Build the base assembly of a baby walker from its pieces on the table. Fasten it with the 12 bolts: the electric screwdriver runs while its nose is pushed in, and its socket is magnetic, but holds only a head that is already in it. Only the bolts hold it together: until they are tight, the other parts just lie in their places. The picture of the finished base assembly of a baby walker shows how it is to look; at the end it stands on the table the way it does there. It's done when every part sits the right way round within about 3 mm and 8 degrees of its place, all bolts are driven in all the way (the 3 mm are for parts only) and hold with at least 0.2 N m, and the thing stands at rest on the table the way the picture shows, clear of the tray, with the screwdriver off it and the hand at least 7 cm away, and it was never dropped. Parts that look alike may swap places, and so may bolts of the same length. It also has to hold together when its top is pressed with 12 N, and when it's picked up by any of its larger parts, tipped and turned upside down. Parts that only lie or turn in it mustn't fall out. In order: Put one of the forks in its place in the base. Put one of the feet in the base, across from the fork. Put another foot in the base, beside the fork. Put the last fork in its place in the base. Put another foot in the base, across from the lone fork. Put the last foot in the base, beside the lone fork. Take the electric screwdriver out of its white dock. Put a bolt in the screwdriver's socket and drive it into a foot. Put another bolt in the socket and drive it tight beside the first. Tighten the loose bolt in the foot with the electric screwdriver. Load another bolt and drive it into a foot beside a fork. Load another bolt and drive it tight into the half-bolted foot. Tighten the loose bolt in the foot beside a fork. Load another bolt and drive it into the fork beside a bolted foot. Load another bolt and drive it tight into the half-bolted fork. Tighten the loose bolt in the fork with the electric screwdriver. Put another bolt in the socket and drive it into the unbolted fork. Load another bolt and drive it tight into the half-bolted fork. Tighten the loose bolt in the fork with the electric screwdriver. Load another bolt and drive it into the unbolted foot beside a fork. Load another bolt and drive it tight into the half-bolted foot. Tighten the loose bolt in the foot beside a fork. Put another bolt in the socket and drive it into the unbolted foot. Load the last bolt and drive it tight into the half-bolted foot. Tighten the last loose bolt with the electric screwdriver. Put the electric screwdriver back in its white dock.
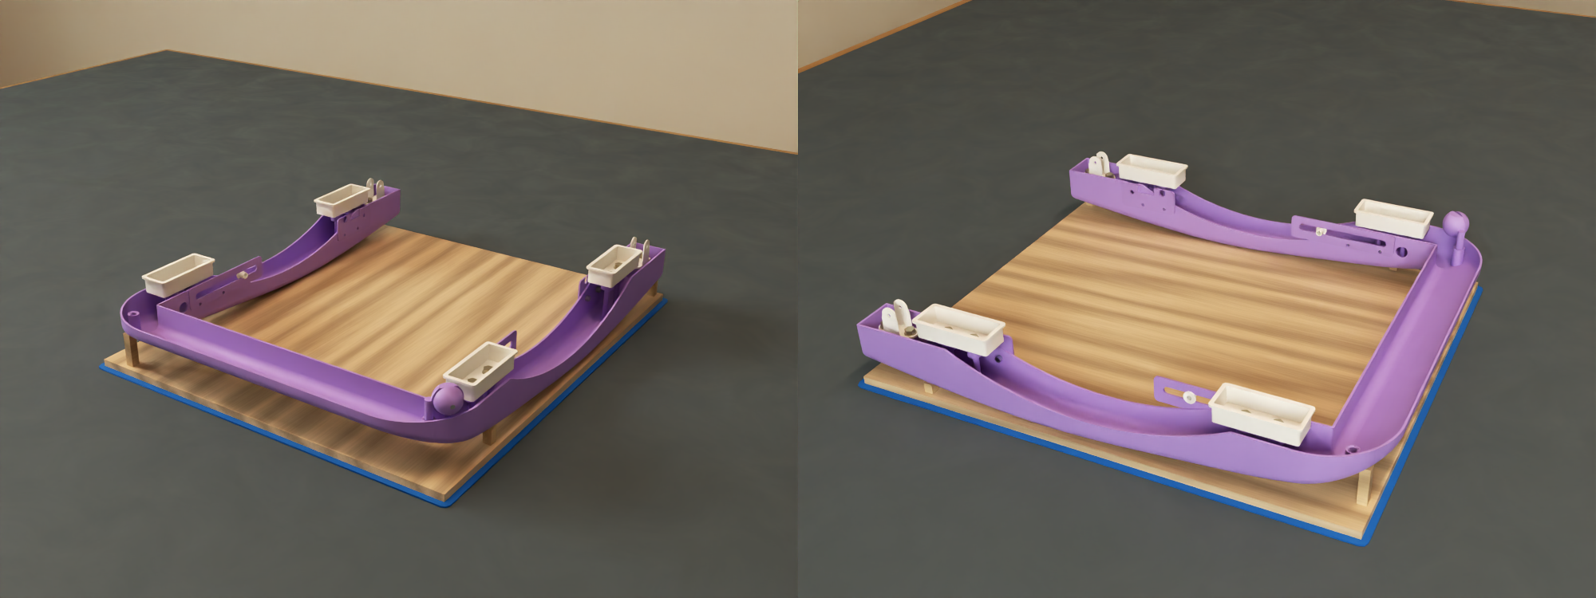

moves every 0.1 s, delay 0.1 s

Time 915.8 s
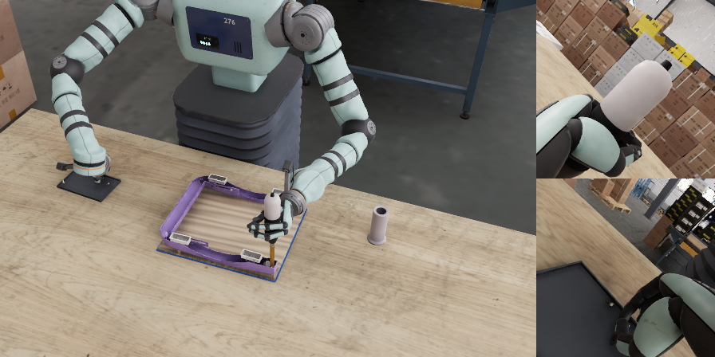C540 R384779584484598512519491598000t515532590i516543592m505537555e366712618 L494736492408499460460497592000t513469602i517464603m504465601e562743593

hold
hold
hold
hold
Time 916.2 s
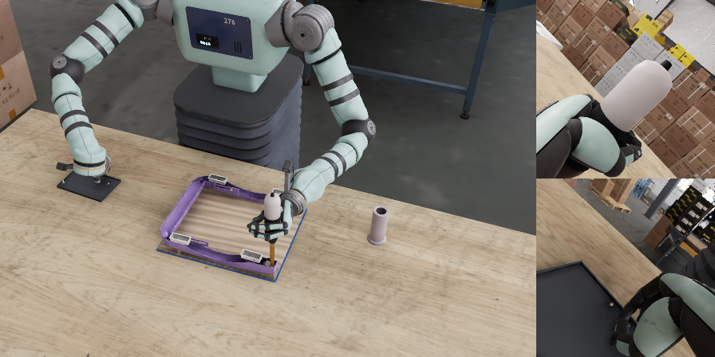C540 R384779584484598512519491598000t515532590i516543592m505537555e366712618 L494736492408499460460497592000t513469602i517464603m504465601e562743593

hold
hold
hold
hold
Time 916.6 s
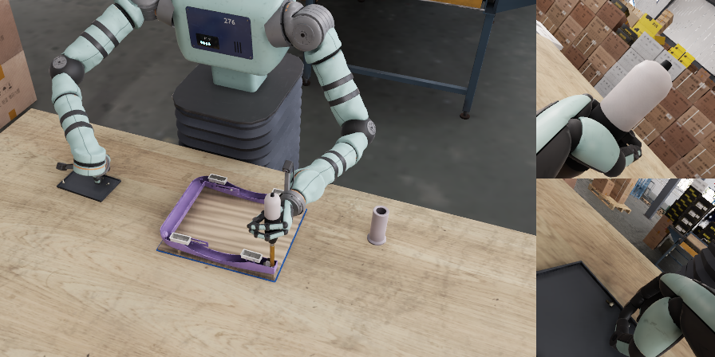C540 R384779584484598512519491598000t515532590i516543592m505537555e366712618 L494736492408499460460497592000t513469602i517464603m504465601e562743593

hold
hold
hold
hold
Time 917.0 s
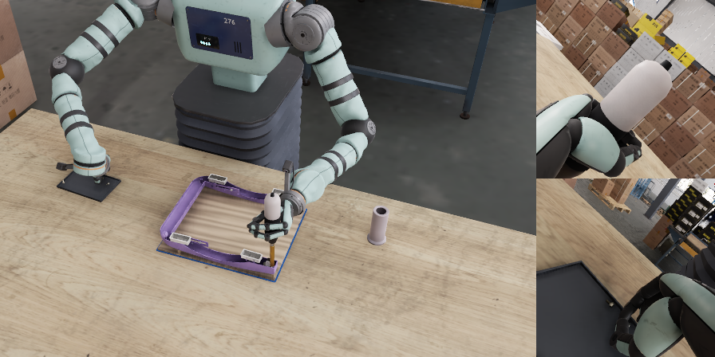C540 R384779584484598512519491598000t515532590i516543592m505537555e366712618 L494736492408499460460497592000t513469602i517464603m504465601e562743593

hold
hold
Rt501503498
Lt506482493
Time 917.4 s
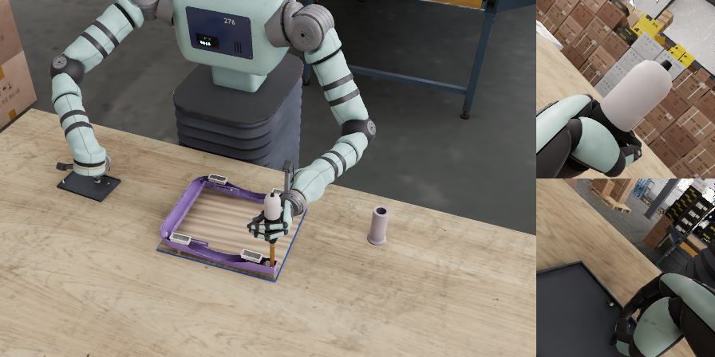C540 R384779584484598512519491598000t515532590i516543592m505537555e366712618 L494736492408499460460497592000t513469602i517464603m504465601e562743593

hold
hold
hold
hold
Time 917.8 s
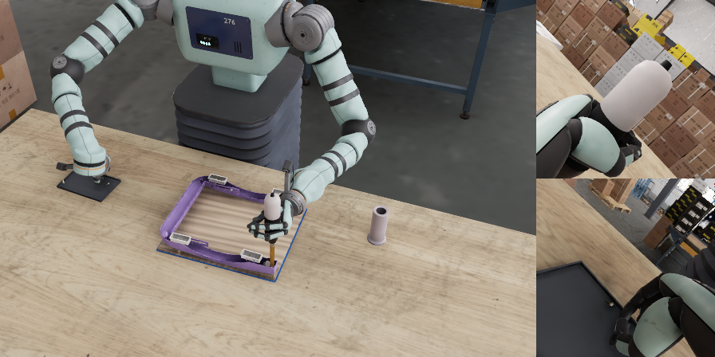C540 R384779584484598512519491598000t515532590i516543592m505537555e366712618 L494736492408499460460497592000t513469602i517464603m504465601e562743593

hold
hold
hold
hold
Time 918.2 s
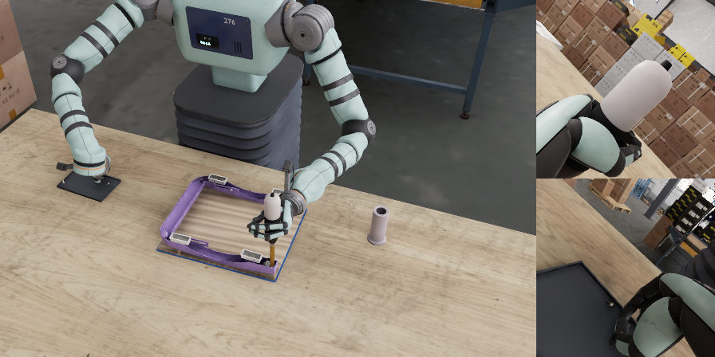C540 R384779584484598512519491598000t515532590i516543592m505537555e366712618 L494736492408499460460497592000t513469602i517464603m504465601e562743593

hold
hold
hold
hold
